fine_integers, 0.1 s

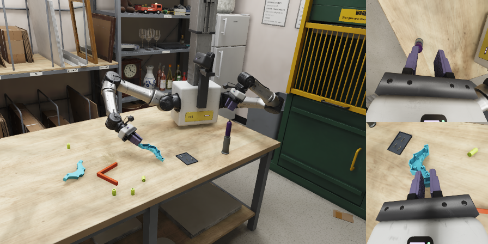R 401 -496 115, 57 66 -49, 76 -65 0, 15. L 423 24 287, -8 -41 -91, -99 16 1, 36. Base. Camera 1770 -811 834, -85 35 -39, 35 93 7
40077,-49587,11525,-21764,-9953,-12788,1469,42262,2430,28713,18034,-21134,3863,3582,0,0,0

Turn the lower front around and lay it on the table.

40199,-49515,10825,-21755,-9953,-12774,0,42217,2442,28719,18050,-21093,3873,3582,-3,-2,1
